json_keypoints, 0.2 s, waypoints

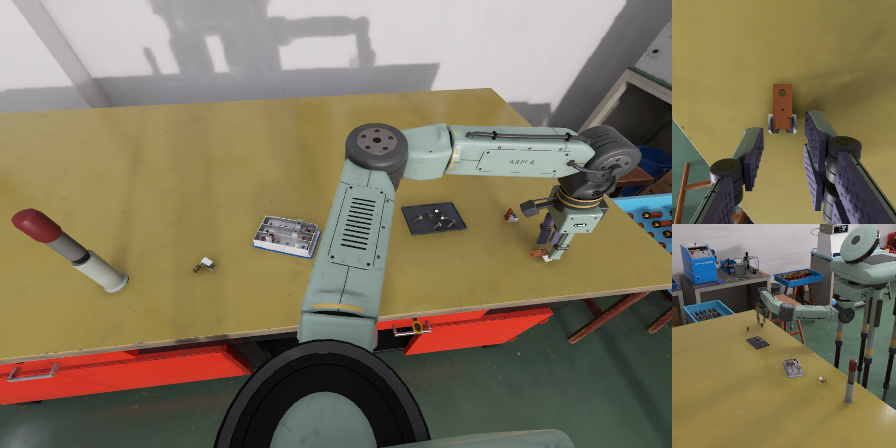R 518 -533 49, -8 -26 -96, 95 -30 0, 31. Base. Camera 232 -8 542, 63 -7 -77, -11 -99 0
{"arm": {"points": [527.9, -501.0, 164.3, 494.1, -525.2, 48.9, 542.4, -540.3, 49.0]}, "base": [0.0, 0.0, 0.000]}

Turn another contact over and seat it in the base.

{"arm": {"points": [527.2, -500.8, 153.8, 493.5, -525.2, 38.4, 541.9, -540.0, 38.5]}, "base": [0.0, 0.2, 0.000]}
